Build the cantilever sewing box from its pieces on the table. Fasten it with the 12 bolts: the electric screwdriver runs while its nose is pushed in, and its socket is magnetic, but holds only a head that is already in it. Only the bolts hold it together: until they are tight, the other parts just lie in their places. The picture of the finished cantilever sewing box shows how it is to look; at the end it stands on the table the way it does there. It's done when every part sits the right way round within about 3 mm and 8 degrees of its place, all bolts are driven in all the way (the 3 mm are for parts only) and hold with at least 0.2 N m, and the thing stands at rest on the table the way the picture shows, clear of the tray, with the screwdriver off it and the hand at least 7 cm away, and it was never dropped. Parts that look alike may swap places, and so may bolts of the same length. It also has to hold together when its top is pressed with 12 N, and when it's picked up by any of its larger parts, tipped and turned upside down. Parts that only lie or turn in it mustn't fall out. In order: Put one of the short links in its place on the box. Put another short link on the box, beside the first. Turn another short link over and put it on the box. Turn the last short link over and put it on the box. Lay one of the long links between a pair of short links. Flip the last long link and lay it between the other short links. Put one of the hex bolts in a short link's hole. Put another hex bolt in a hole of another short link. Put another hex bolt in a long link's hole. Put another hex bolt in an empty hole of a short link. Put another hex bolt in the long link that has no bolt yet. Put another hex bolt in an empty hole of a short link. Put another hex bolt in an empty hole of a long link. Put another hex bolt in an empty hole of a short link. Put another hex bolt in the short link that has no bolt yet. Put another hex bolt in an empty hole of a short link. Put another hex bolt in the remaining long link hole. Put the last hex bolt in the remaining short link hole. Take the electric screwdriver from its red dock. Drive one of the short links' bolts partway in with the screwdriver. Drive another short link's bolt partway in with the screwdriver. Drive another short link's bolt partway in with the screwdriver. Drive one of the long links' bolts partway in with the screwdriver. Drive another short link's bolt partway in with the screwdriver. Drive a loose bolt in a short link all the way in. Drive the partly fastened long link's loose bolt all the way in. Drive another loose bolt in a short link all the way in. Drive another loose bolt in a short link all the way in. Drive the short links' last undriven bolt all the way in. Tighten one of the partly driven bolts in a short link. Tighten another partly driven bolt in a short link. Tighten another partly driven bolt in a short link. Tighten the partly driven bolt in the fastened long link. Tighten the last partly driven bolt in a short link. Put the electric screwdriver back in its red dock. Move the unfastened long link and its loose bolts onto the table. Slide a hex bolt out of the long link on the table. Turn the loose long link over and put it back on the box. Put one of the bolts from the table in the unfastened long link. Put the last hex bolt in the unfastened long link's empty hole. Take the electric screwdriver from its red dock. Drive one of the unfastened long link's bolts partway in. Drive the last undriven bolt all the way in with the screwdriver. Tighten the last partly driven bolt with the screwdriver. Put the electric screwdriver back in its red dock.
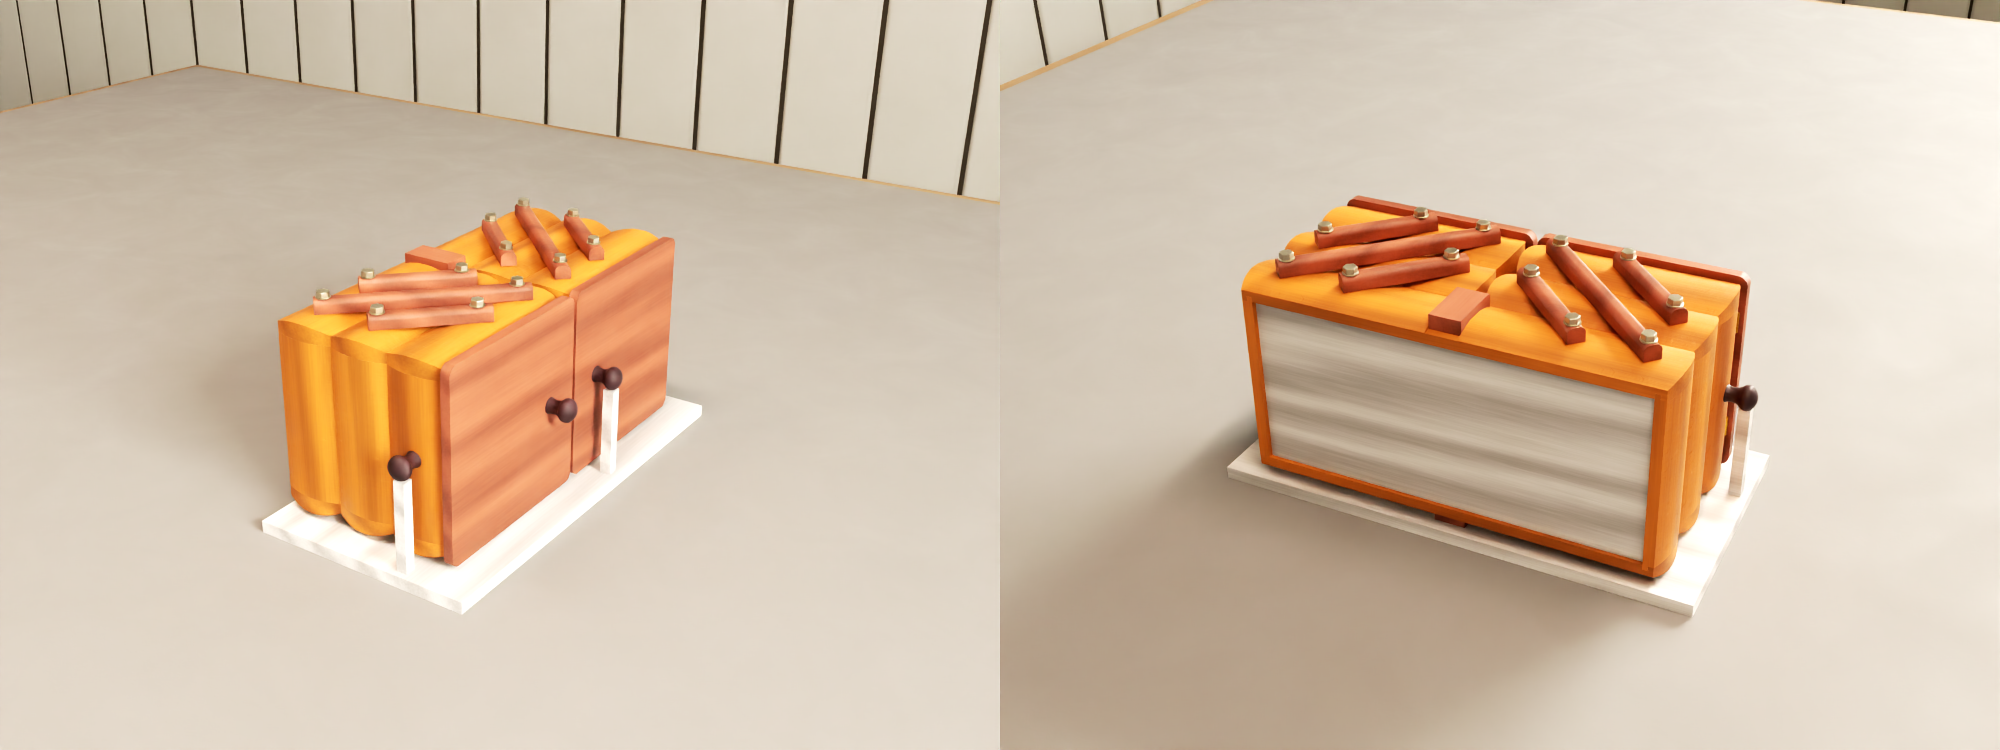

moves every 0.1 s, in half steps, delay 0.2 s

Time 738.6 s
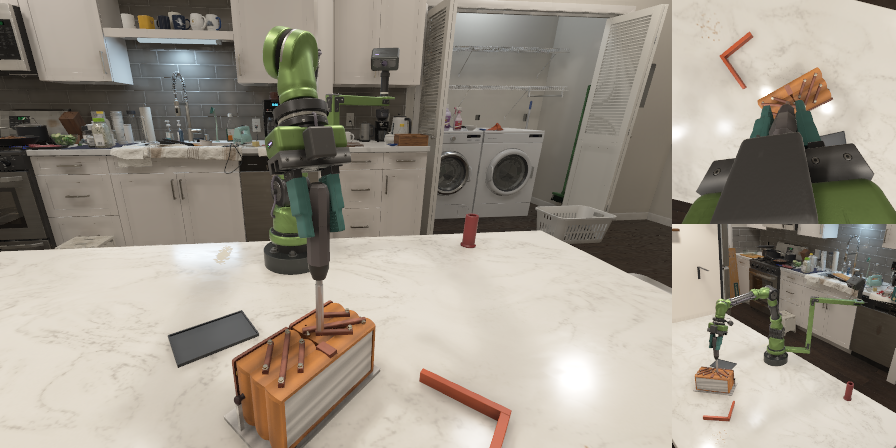C519 R495541350517594470413500450033e481480445

hold
hold
R500508502
R500510502
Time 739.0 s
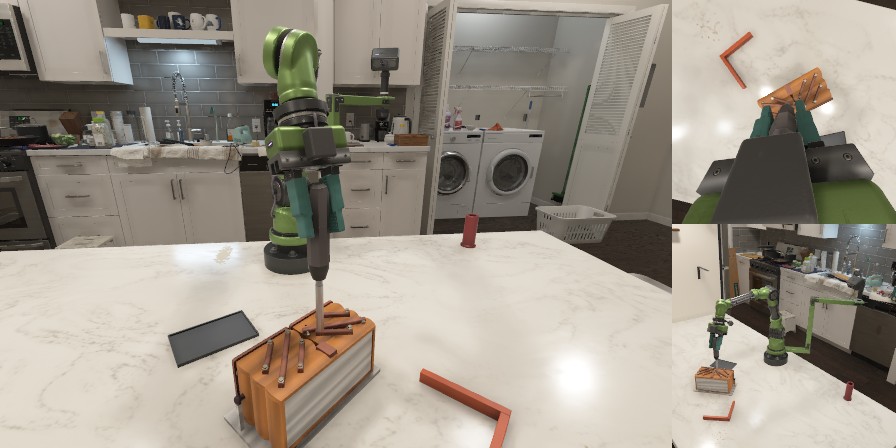C519 R495541350517594470413500450033e481480445

hold
R502508500
hold
hold
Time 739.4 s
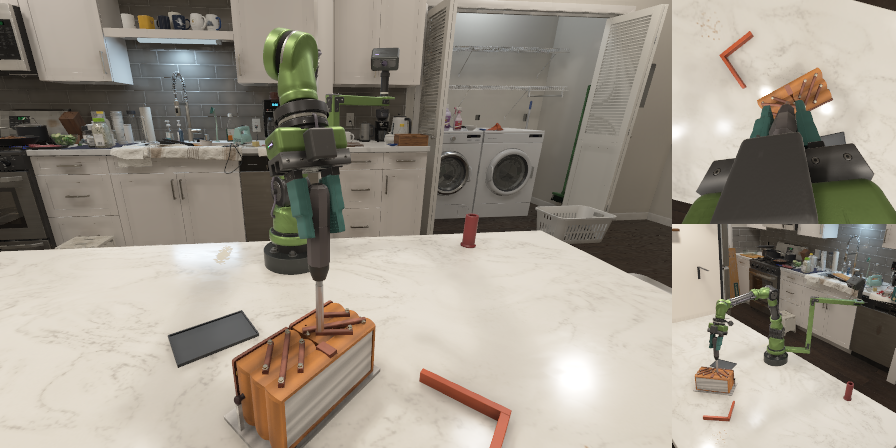C519 R495541350517594470414499449033e481480445

hold
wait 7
R500506500
R500502500
R502498500
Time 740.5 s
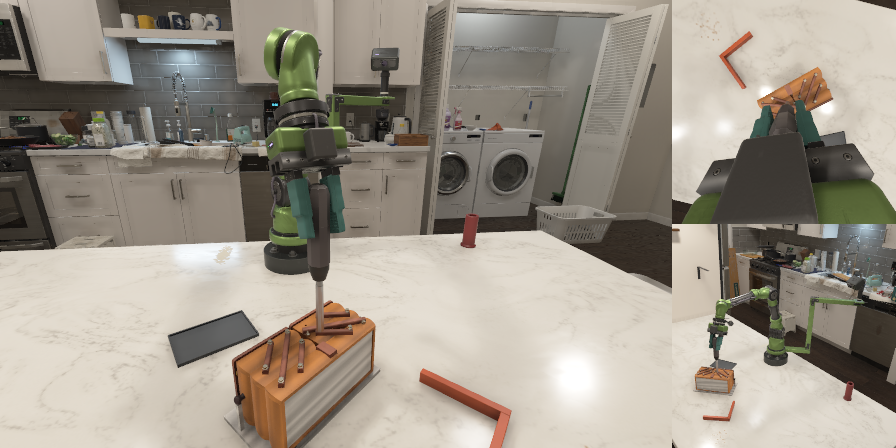C519 R495541350517594470413500450033e481480445

R502500500500494502500
R502498502500490500500
R500492500
R500488500
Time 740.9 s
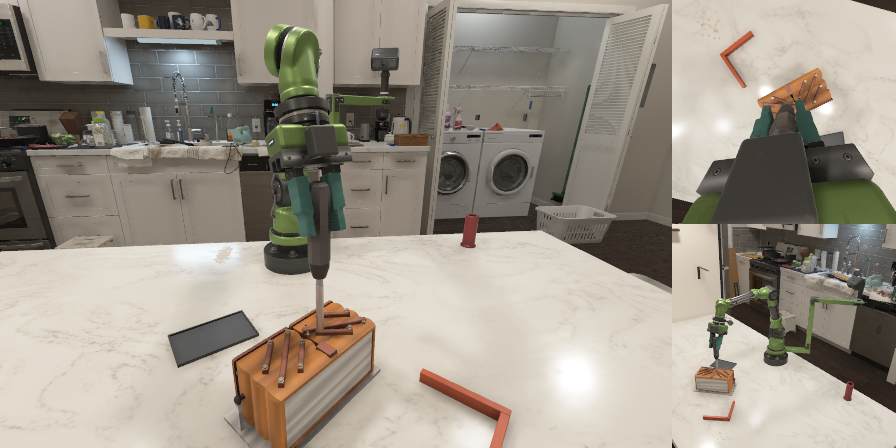C519 R495540350518594470415499447033e481480445

hold
hold
R500496500
hold
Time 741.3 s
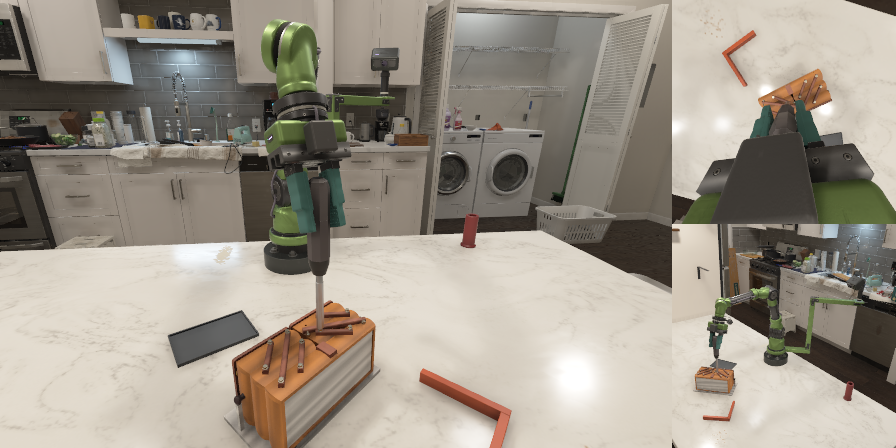C519 R495539350518594471416500446033e481480445

hold
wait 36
R500496500
R500492500
R499488506504500499500
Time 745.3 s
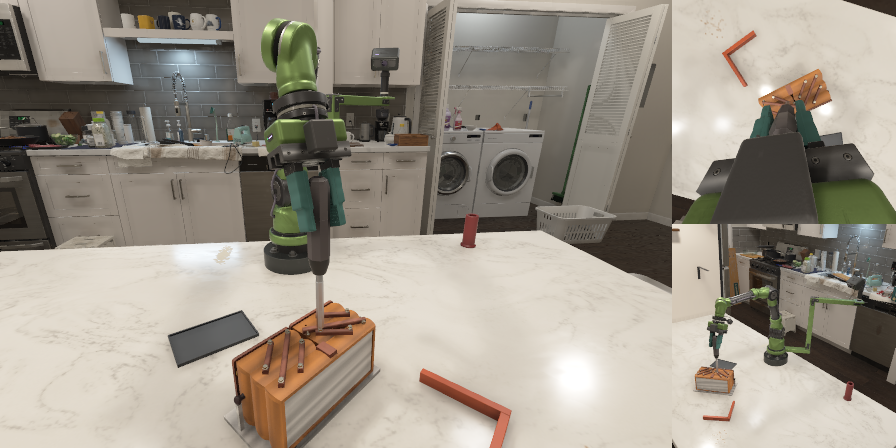C519 R495539350518594471416500446033e481480445

R496486521510500500500
R493488530514500499500
R493496526512500498500
R493504518510500498500
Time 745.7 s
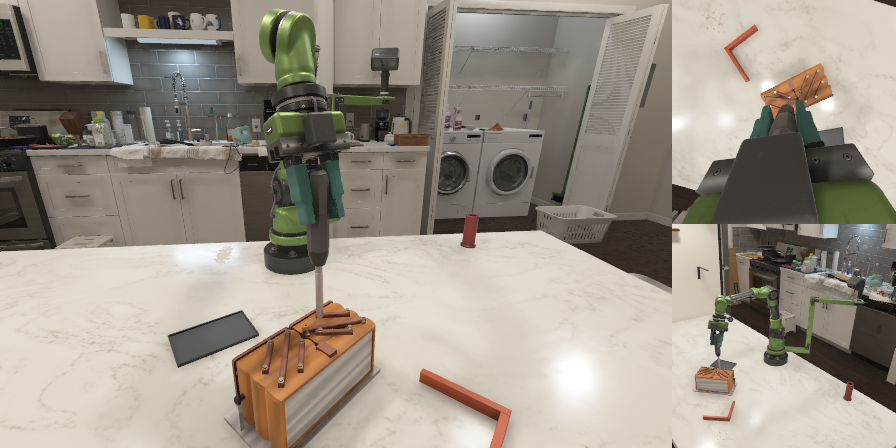C519 R495536354519595477416503446033e480480445

R496506509
R498506502
R502504502
hold
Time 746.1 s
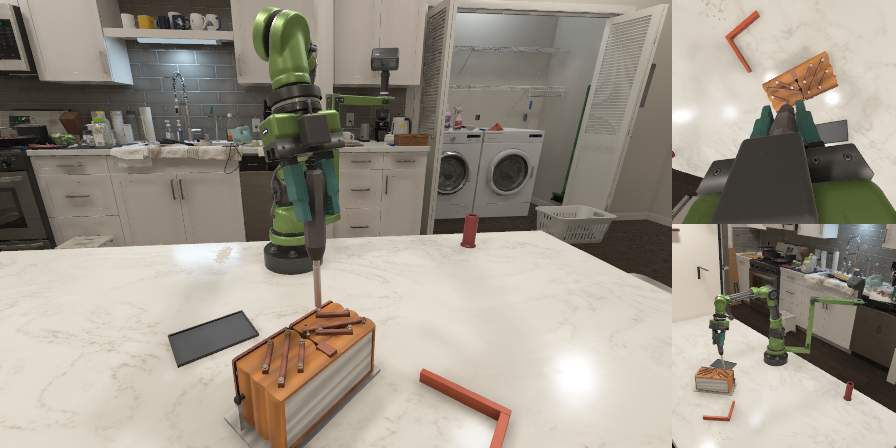C519 R493537356519596481416506447033e480480445

R502500500
R500502500
hold
hold
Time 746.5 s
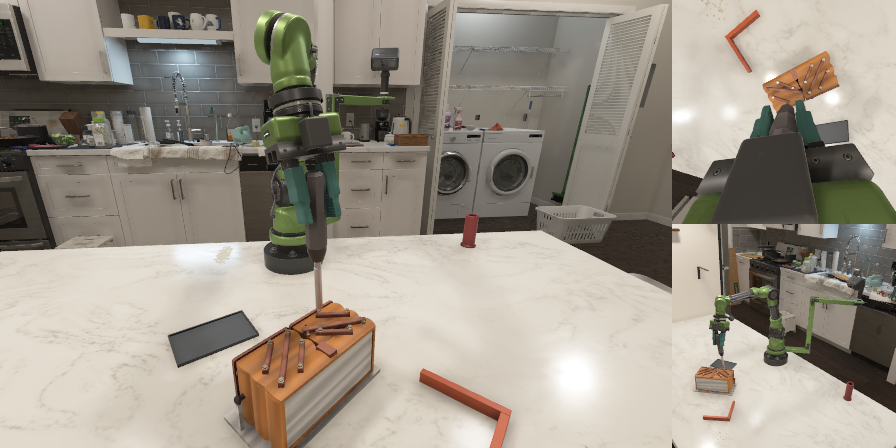C519 R494538356519596481416506447033e480480445

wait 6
R500500500
R498504502
R498510502
R498514502
R499514506500500500500
